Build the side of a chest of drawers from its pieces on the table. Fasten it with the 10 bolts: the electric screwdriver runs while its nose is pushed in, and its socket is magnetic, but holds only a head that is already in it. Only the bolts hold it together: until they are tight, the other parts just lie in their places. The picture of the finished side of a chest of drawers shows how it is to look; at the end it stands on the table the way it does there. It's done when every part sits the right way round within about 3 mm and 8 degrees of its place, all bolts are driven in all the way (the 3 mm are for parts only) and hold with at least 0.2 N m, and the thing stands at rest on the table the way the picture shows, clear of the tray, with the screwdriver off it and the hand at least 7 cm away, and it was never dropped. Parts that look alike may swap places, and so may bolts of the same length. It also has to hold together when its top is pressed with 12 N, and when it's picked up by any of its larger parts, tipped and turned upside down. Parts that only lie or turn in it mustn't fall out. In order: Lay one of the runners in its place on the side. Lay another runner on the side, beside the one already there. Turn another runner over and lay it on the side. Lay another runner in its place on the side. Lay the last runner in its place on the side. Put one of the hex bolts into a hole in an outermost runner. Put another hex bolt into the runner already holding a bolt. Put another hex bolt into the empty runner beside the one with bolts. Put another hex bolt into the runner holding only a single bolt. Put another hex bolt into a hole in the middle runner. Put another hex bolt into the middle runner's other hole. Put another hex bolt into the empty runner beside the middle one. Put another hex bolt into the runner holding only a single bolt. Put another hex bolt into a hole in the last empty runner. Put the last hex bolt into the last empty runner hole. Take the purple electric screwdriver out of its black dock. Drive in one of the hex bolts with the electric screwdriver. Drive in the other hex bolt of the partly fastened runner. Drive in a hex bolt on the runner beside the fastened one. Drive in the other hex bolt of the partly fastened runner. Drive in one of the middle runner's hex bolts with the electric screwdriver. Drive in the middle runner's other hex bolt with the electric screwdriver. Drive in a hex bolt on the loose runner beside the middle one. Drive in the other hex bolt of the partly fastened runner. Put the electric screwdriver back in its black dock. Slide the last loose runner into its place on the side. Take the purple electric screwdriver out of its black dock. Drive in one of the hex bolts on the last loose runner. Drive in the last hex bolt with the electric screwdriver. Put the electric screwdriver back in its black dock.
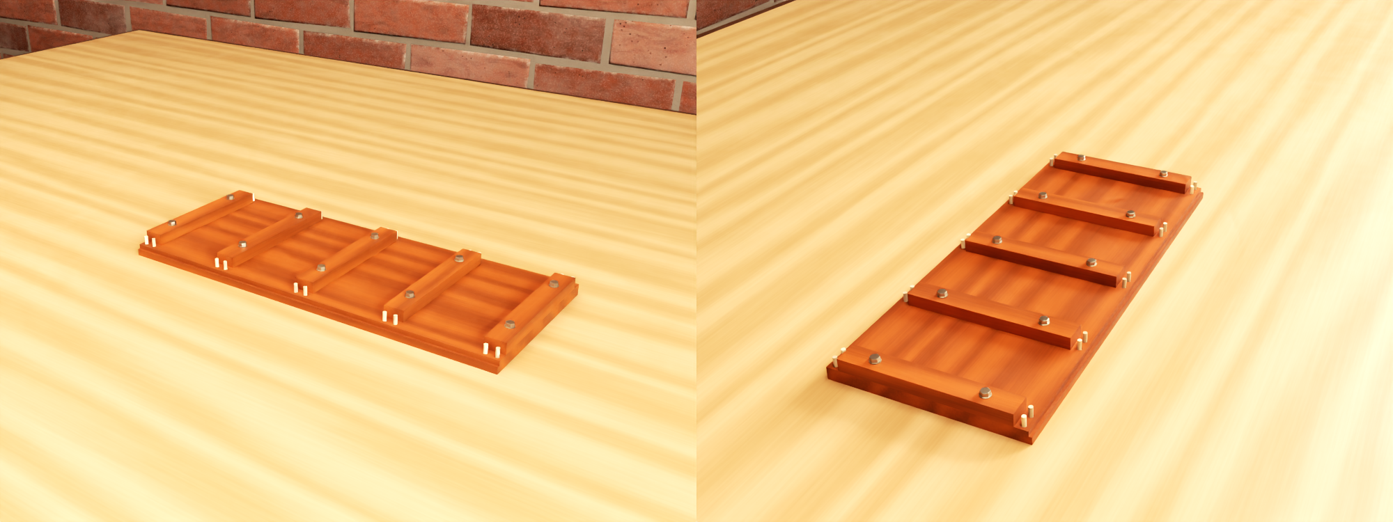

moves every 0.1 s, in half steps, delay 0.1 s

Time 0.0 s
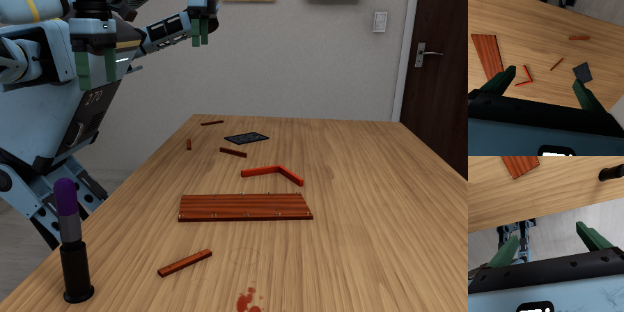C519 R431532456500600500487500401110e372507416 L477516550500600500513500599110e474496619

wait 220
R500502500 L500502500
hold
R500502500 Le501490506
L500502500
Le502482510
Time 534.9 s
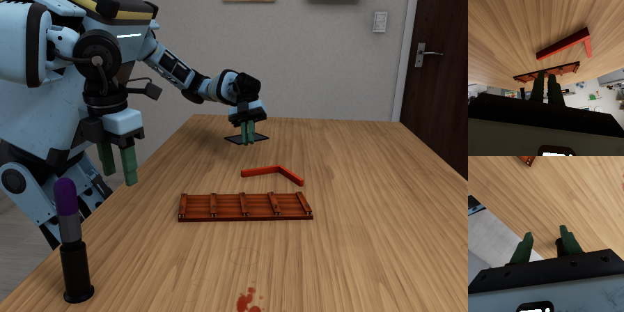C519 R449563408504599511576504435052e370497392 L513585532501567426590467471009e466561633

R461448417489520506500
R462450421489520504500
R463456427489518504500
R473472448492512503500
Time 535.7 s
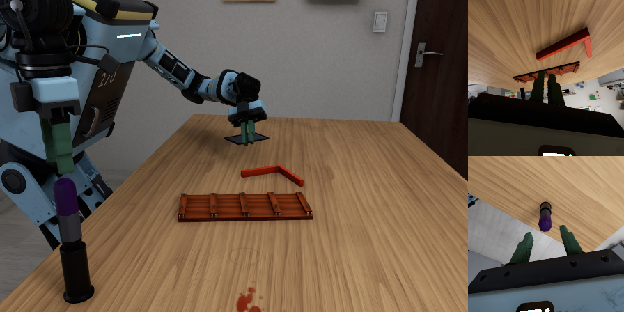C519 R437551385500600500560500420052e361492397 L513585532501567426590467471009e466561633

R500506502
hold
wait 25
R500500500500498500500
R500500502500496500500
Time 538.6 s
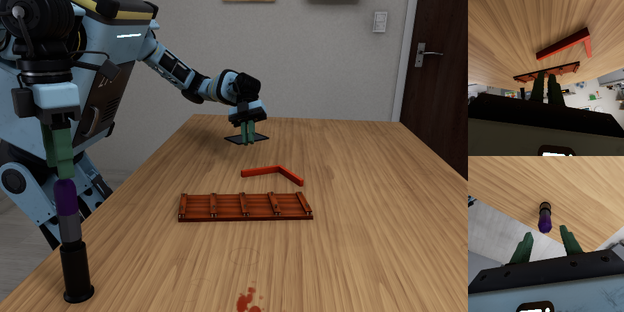C519 R437552385500600500560500420052e361492397 L513585532501567426590467471009e466561633

R503506504500492500500
R503516504500490500500
R501534504500492500500e504510497
R500552502
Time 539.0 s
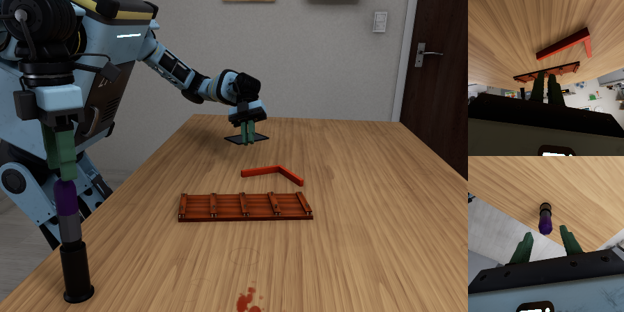C519 R438555385500600500565500424052e362493396 L513585532501567426590467471009e466561633

R500564500
R500568500
R500566500
R500560500
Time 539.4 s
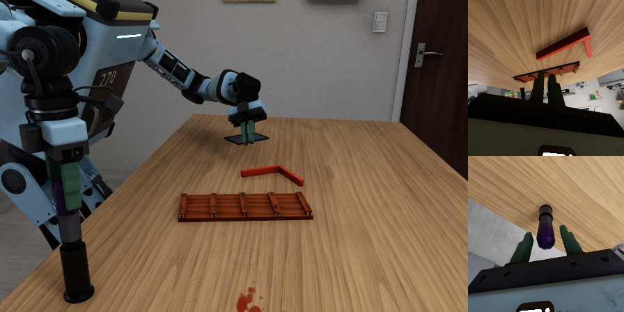C519 R438568386500600500566500425052e364494395 L513585532501567426590467471009e466561633

R500544500
R500524500
R500510500
hold
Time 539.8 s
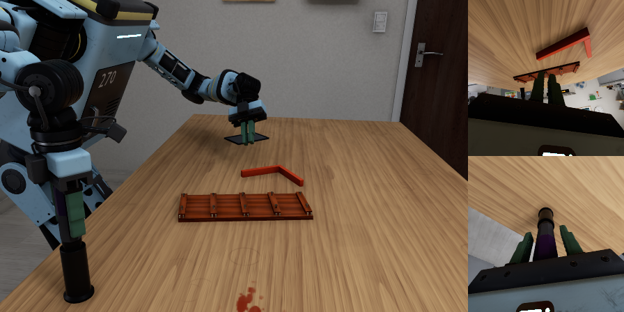C519 R438576386500600500566500425052e366495394 L513585532501567426590467471009e466561633

hold
R500500500500500500460
R500500500500500500460
R500500500500500500460
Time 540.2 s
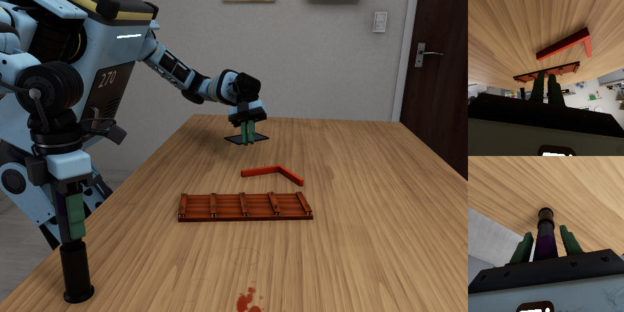C519 R438577386500600500566500425042e366495394 L513585532501567426590467471009e466561633

R500500500500500500465
hold
hold
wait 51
R500494500 L499500496499504496500
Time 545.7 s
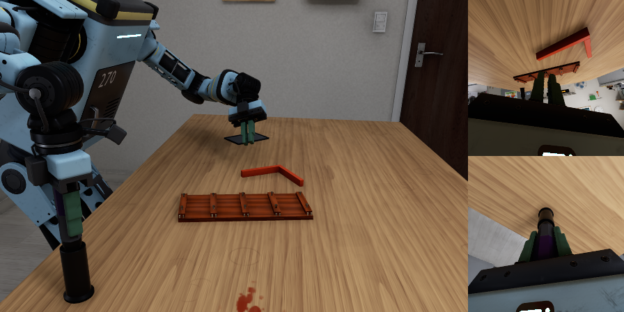C519 R438577386500600500566500425030e366495394 L513585532501567426590467471009e466561633

R500486500 L498502490498508490500
R500460500e489500504 L494504475498520476500
R500434502 L489506459497536460491
R502416502 L485508446497546446500
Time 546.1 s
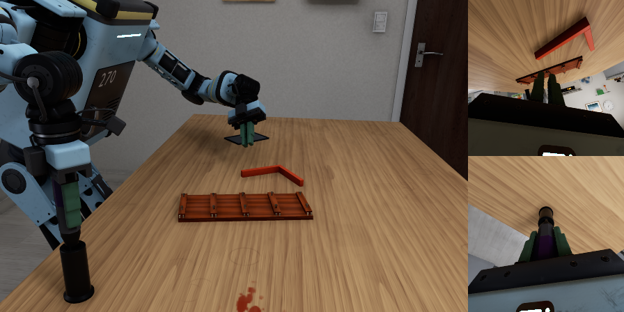C519 R438569386500600500566499424030e364494395 L512586526501566425577452459008e467561630

R500410502 L484510440496550440500
R500414500 L485508438497552436500
R500428498e494502503 L487510437497552434500
R502444500 L485510438497550434500
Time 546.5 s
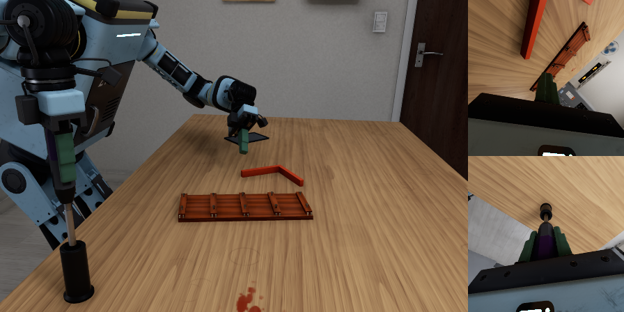C519 R438551386500600500566500424030e361493396 L508588513502563422527425440000e470563622

R507460505 L485510438497550434500e519500466
R524480520 L485506438497550434500
R543498535 L484508440497550434500
R562506552 L483508438496548432500
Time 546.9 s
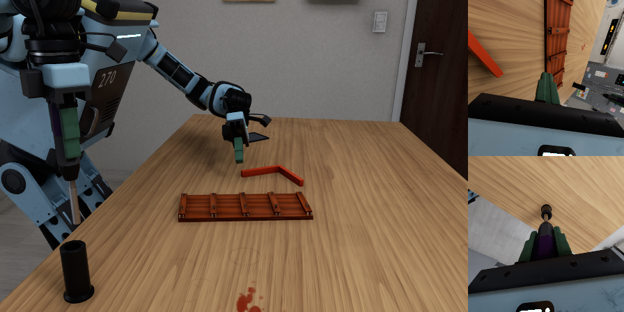C519 R443546390500600500565500424030e366494394 L505590500503560420466425443000e473563614

R574510564 L485510438496548432500
R581510569 L486510440498546431500
R581510569 L486508440498546431500
R579510570 L484508440498546431500e521484458
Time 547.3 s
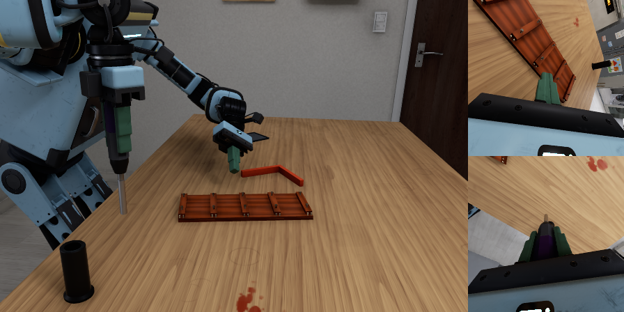C519 R459549404500600500565500424030e384502388 L502592486504556417418455465000e476562605

R577510570 L486508440498544431500
R577510570 L487512449498536441500
R579510570 L492514463498528456500
R581512569e611540518 L495522481500516474500
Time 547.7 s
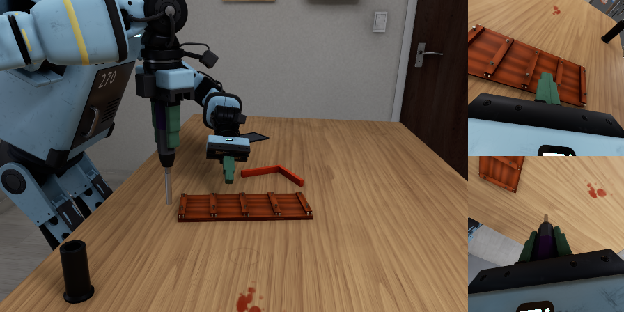C519 R476551419500600500565500424030e408514388 L499595475505553415400495491000e480560597

R581512571 L499530492e498502488
R579510572 L500526498500500498500
R577508570
R577512570e593514545 L498506502
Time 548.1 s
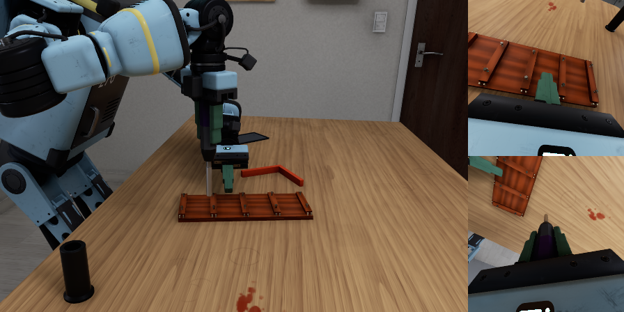C519 R494554434500600500565500424030e430520395 L499599474505553415400500494000e479560595

R579510572e589498548
R581510571e584488551
R581512569
R581508567
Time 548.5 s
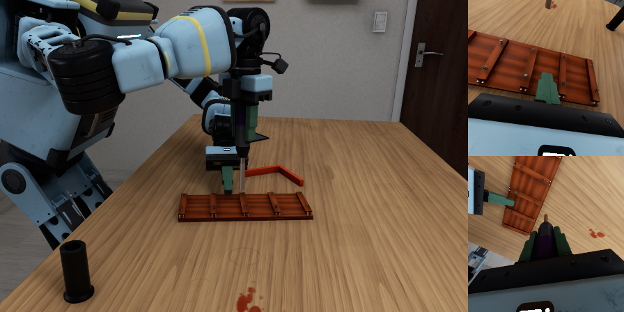C519 R511557449500600500565500424030e449520406 L499599474505553415400500494000e479560595

R580512565
R581512567
R579512570
R579510570e561488585
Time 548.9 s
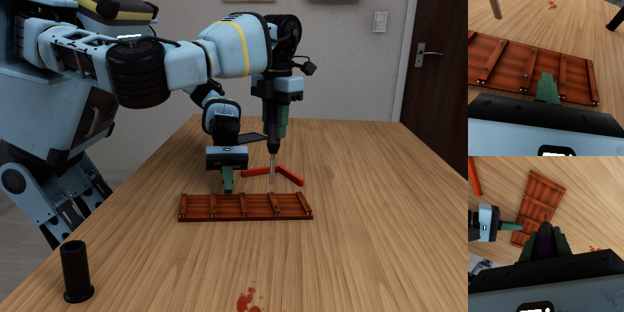C519 R528560463500600500565500424030e465520423 L499599474505553415400500494000e479560595

R579508570
R569510561
R557512551
R538522532
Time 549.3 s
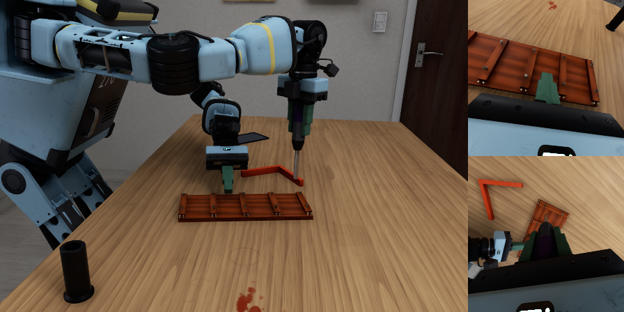C519 R543562477500600500565500424030e475518442 L499599474505553415400500494000e479560595

R519530515
R506530501
R502518498
R500508498
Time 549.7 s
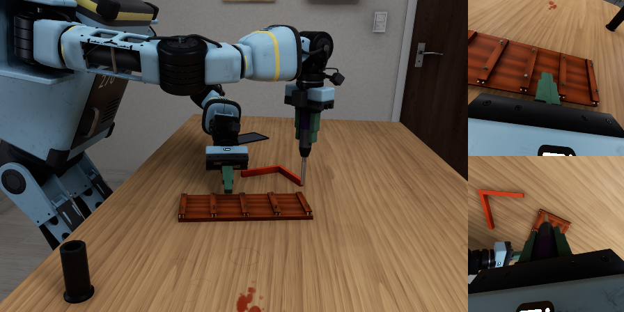C519 R546568479500600500565500424030e476520445 L499599474505553415400500494000e479560595

hold
hold
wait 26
L500504500
L500510500
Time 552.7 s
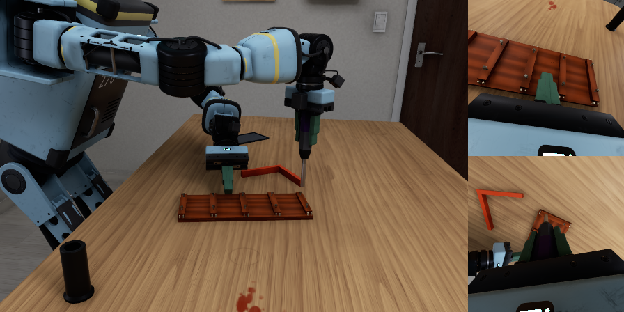C519 R546568478500600500565500424030e476520445 L499599474505553415400500494000e479560595

L498516500
L498518500
L500518500
L500516500
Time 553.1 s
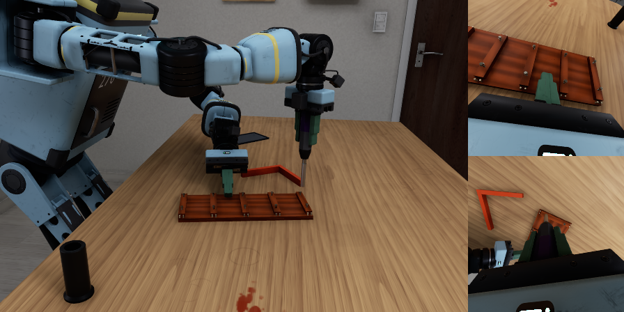C519 R546568478500600500565500424030e476520445 L499603474505553415400500494000e478561595

L500520500
L498524502
L499528504
L499530506
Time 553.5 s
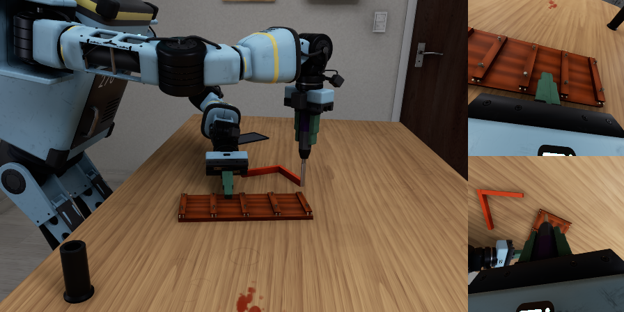C519 R546568479501600500565500424030e476520445 L499603473506550414400500494000e478562594

hold
L499532506
hold
hold
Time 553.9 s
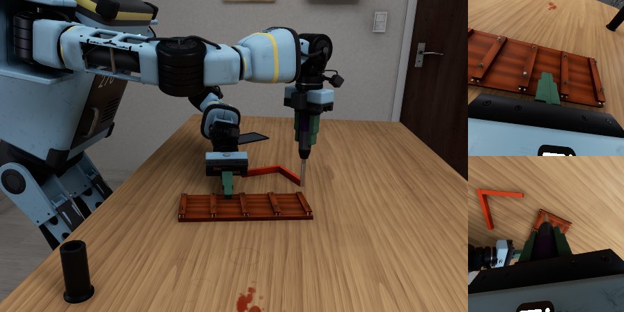C519 R545568479501600500565500424030e476520445 L499603473506549413400501494000e478562594

hold
hold
hold
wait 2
Le460542491
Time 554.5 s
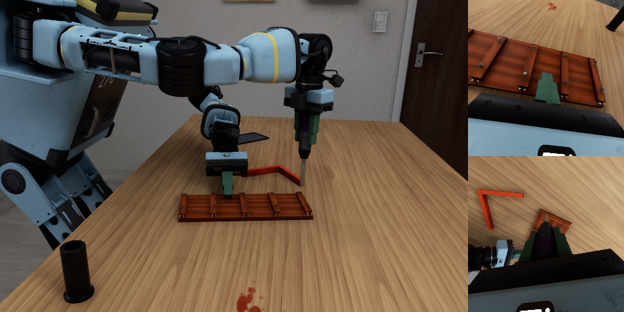C519 R545568479501600500565500424030e476520445 L499603473506549413400501494000e478562594

hold
hold
hold
hold
hold
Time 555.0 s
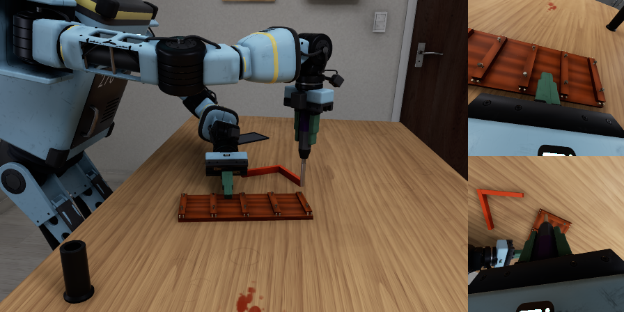C519 R545568479501600500565500424030e476520445 L499603473506549413400500494000e473567594

hold
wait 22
R500502498
R497508496
R495512495
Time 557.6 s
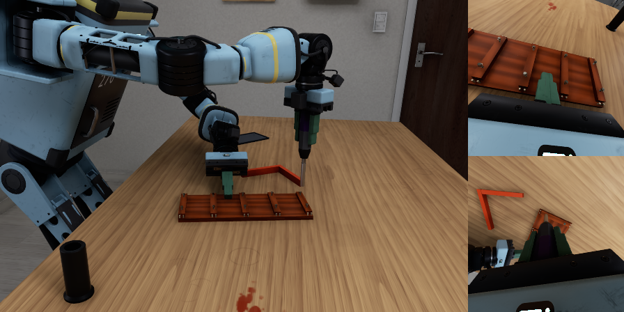C519 R545568478501600500565500424030e476521445 L499603473506549413400500494000e473567594

R497512494
R499512496
R500512500
R500512500
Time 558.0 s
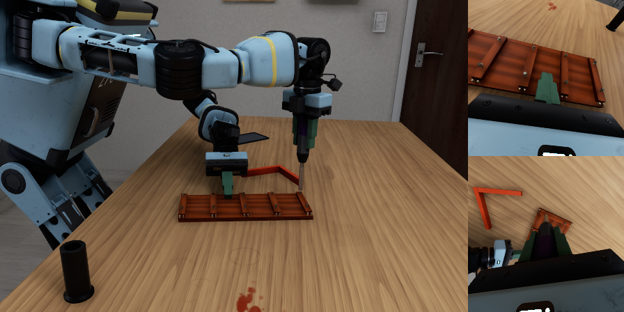C519 R544571478501600500565500424030e475522444 L499603473506549413400500494000e473567594

R502512500
R502514500
R502514500
hold
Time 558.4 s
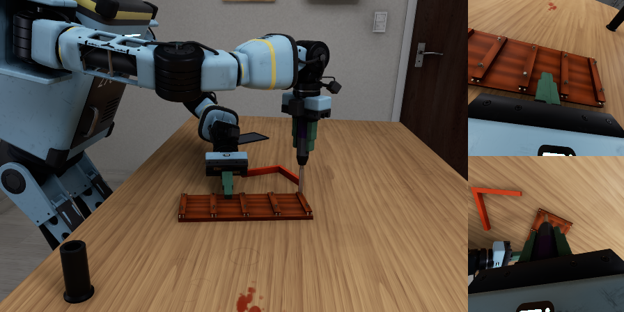C519 R544572478501600500565499424030e475523444 L499603473506549413400501494000e473567594

R500512498
hold
R500512498
R504512499
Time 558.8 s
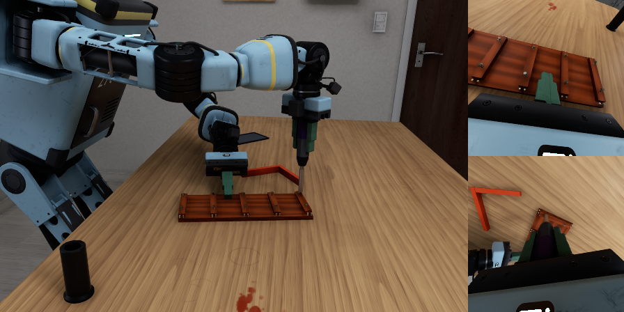C519 R544573478500600500566500424030e475523444 L499603473506549413400501493000e473567594

hold
hold
hold
R506512499
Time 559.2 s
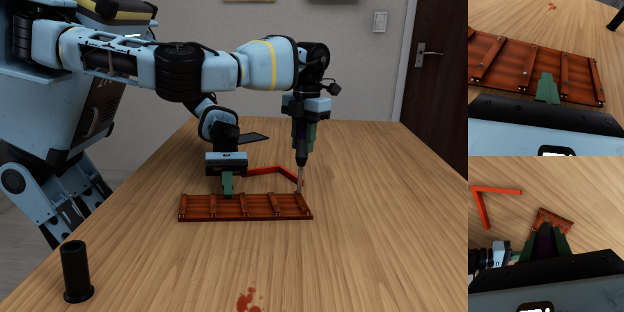C519 R544573478499600500565500424030e475523444 L499603473506549413400501494000e473567594

hold
hold
R506512499
hold
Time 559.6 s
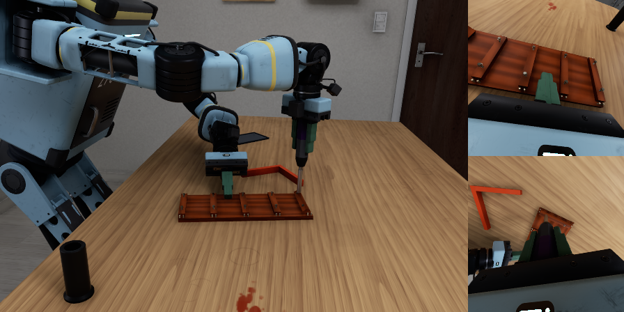C519 R544573478499600500565500424030e475523444 L499603473506549413400501494000e473567594

R506514499
hold
hold
hold
R506512499
hold
hold
hold
hold
R506514499
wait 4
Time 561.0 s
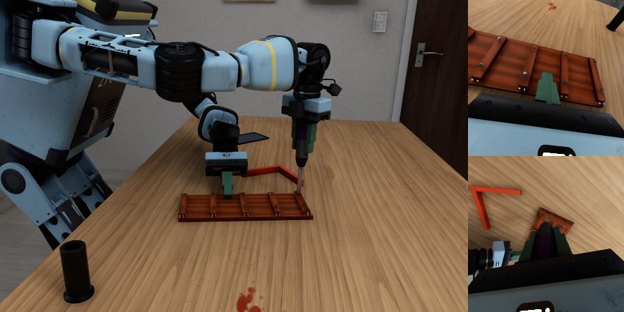C519 R544573478499600500565500424030e475523445 L499603473506549413400501494000e473567594

hold
R506512499
hold
hold
R506514497
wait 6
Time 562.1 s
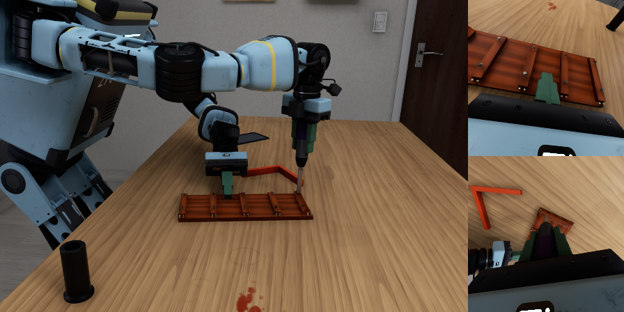C519 R544573478499600500565501424030e475523444 L499603473506549413400501494000e473567594

hold
R506512499
hold
R506514499
hold
L501532506
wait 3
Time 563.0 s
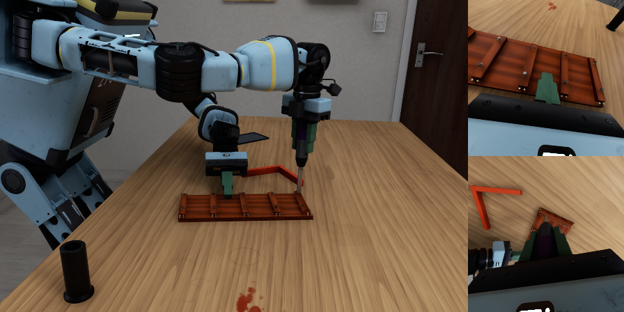C519 R544573478499600500565500424030e475523445 L499603473506549413400501494000e473567594

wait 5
Re484624570
hold
hold
hold
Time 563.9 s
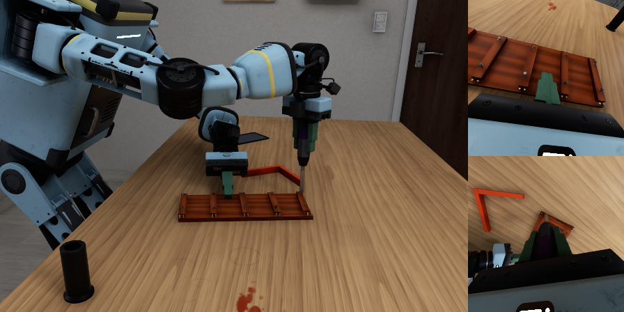C519 R545574479502600500566499425030e474537452 L499603473506549413400500494000e473567594

hold
hold
hold
hold
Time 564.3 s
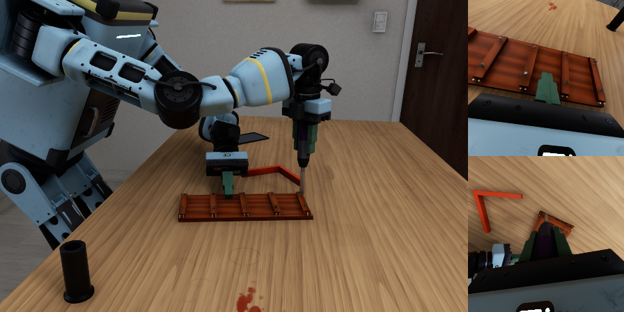C519 R545574479503600502566500424030e473539453 L499603473506549413400501493000e473567594

hold
hold
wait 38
R497506492
R497502492
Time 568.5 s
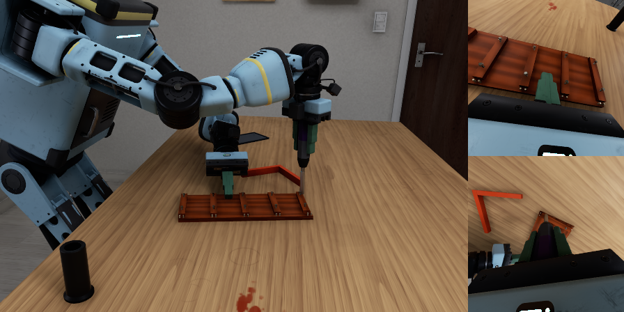C519 R545574478503600502565500424030e473539453 L499603473506549413400501493000e473567594

R497498492
R497494492
R497494496
R502490500
